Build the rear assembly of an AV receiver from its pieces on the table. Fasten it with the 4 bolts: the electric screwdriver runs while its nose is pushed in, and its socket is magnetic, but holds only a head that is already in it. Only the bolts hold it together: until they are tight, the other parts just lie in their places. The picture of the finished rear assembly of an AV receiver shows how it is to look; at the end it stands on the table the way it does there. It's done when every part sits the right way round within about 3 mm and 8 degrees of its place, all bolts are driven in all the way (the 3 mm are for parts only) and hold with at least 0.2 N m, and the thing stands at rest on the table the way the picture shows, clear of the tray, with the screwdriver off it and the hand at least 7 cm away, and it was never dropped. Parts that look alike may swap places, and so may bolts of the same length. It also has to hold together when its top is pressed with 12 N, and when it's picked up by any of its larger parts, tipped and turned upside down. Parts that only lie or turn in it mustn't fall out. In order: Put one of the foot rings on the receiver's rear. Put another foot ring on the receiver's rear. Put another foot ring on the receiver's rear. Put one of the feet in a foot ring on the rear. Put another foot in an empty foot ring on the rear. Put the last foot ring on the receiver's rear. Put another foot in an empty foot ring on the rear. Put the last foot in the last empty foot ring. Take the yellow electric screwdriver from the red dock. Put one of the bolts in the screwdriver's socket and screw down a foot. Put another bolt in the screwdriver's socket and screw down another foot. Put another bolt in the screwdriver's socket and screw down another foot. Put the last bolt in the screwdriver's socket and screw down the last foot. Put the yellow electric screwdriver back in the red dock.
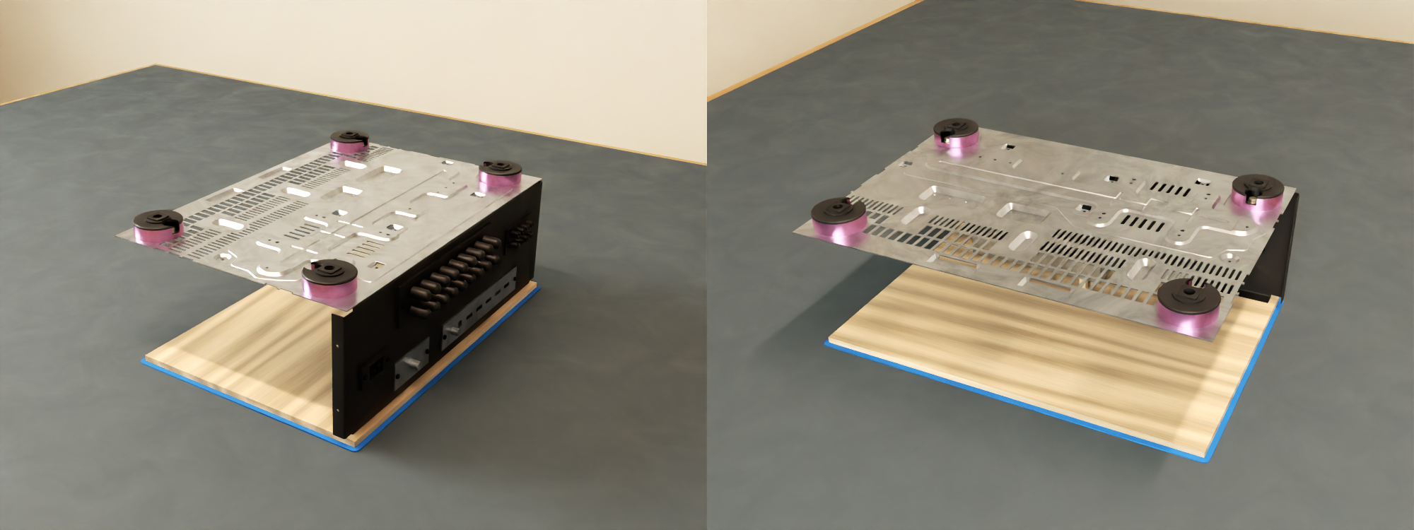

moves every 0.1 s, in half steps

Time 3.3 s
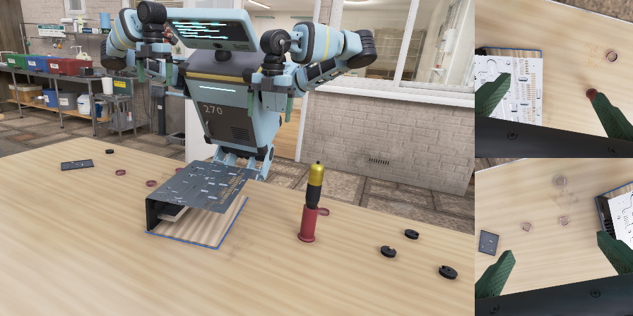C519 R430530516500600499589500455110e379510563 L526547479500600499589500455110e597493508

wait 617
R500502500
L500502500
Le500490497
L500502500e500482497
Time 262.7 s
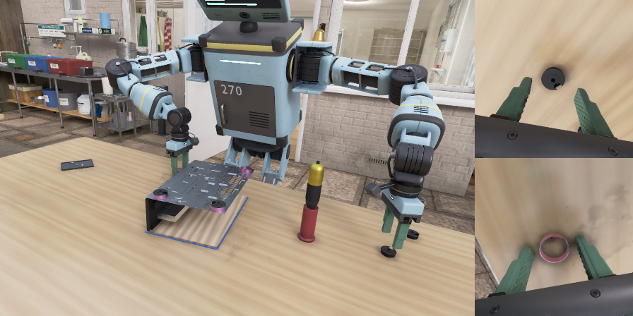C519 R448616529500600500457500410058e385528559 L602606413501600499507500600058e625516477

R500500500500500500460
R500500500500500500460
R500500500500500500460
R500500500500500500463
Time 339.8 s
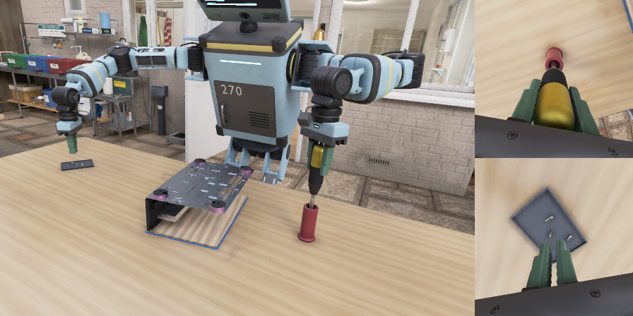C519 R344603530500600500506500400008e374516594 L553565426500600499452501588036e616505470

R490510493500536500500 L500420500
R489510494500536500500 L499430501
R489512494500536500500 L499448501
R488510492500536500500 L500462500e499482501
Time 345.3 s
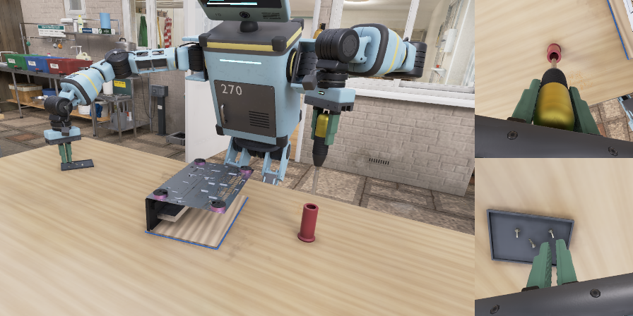C519 R339611527500600500436500423008e376520584 L553548427500600500452501588036e616499471

R501508499
R503510497500498500500
R503510497
R503512497499498501500
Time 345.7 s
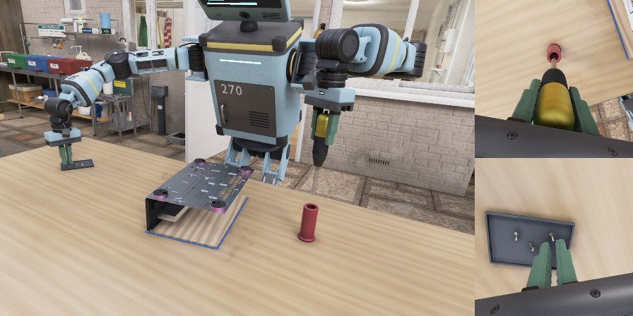C519 R339613526500600500436500423008e376521583 L553548427500600500452501588036e616499471

R501512499
R500510500
R500508500
R500508500
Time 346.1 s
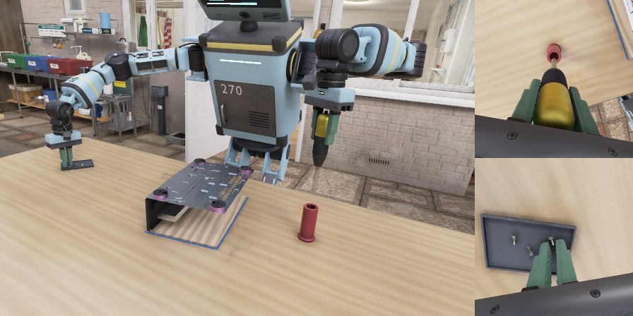C519 R339615526499600499437499423008e376522583 L553548427500600500452501588036e616499471

R500506500
R501504501
hold
R501502501501500499492
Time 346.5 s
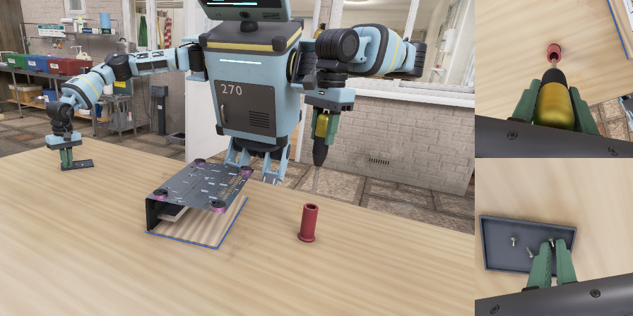C519 R339616526499600499437499423008e376522582 L553548427500600500452501588036e616499471

hold
hold
hold
hold
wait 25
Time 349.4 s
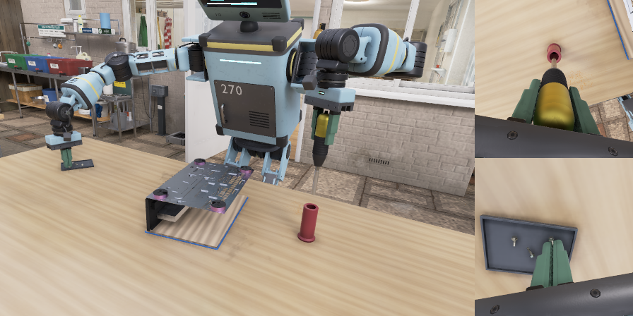C519 R339616526500600500437500423002e376523582 L553548427500600500452501588036e616499471

L499498501
R500488500500498500500 L494496505500502500500
R506472497500498497500 L490492510500504500500
R524460491497496491500 L487488512500506500500
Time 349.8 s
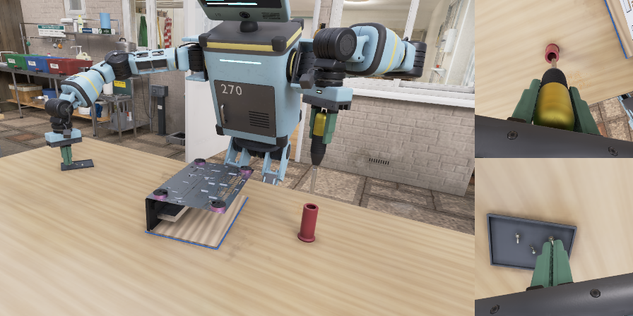C519 R341612525501600500438501422002e376521583 L551547428500600500453501589036e615499471

R547456483496494484500 L482486516500508500500
R570458476498492480500 L478484518500508500500
R587460471498492477500 L477482519500510500500
R596464468497490476500 L474480522500512500500
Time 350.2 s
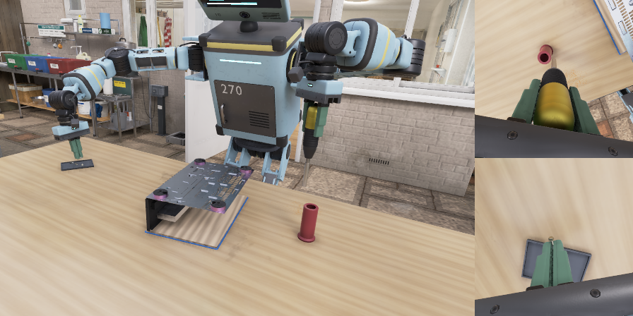C519 R357603520516599498443507418002e375517586 L547544432500600500460501592036e614498470

R597466467495490474500e499488496 L469478526500512500500
R600470467494490473500 L466476528500512500500
R603472467494490473500 L465474530500514500500
R605472466495490474500 L462470530500516500500
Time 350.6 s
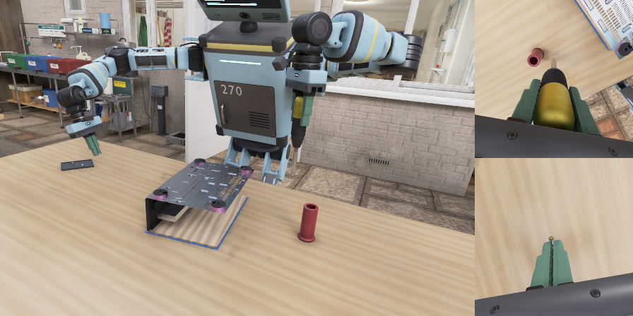C519 R379596512535594495452514414002e375516585 L539539438500600499469501595036e610496468

R603476467494490476500 L461468531500516500500
R603476467492492474500e505502482 L461468531500516500500
R605474466492492474500 L462470533500516500500
R605476463491492476500 L462470533501516501500
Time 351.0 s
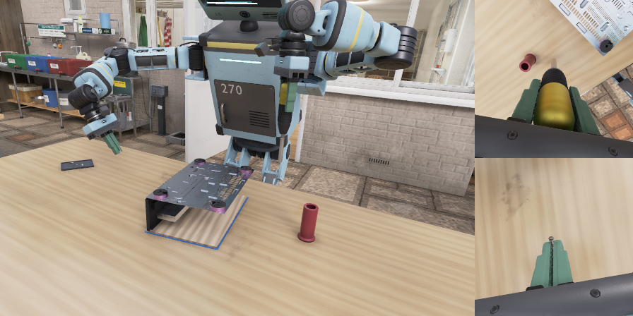C519 R401591504552585494461517410002e376517581 L531533445500600499481501598036e605492466

R605480466492492474500 L463472534501516501500
R602476466491492476500e508512471 L463468531500516500500
R602478468491492476500 L462468533500516500500e468474495
R603478467490492474500 L461468531500516500500
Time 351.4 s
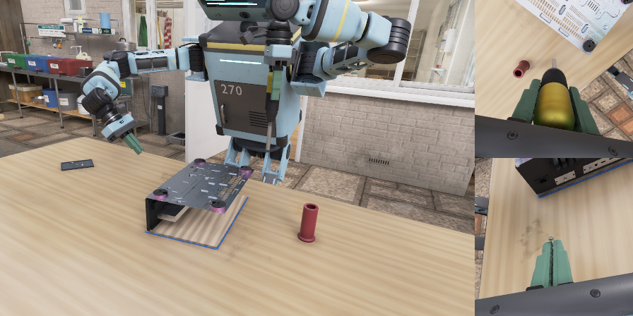C519 R424586497567574492469518406002e378520574 L523526452500600500493500600036e598488464

R603478467490492474500e514520465 L462468530500516500500
R602476466488494476500 L462468530500516500500
R602478466488494476500 L463474531500516500500
R600480467488494476500 L461476534500516500500
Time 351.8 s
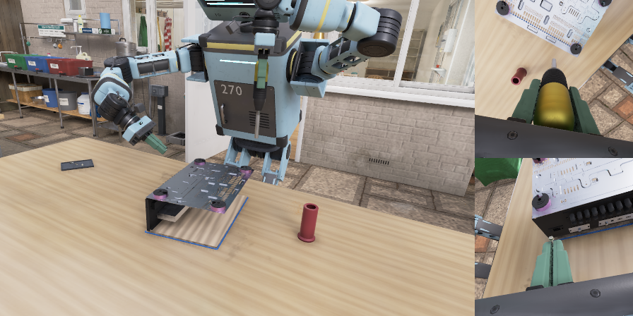C519 R444582490578562491477515404002e381525566 L516521458500600500504500600036e591483463

R600478467488496476500 L459476532500516500500
R602478466488496476500e530530456 L459482532500516500500
R602476466488496476500 L462488533501516501500
R602476466490496477500 L465496530500514503500
